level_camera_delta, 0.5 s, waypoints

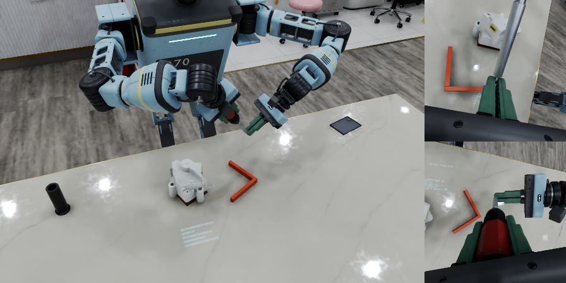R 52 585 775, 37 80 47, 70 -58 42, 33. L 126 718 859, -69 69 -21, -50 -25 83, 3. Camera 910, 0 67 75, 100 0 0

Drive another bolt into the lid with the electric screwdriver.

R502505504500500500487 L499498499500500500498
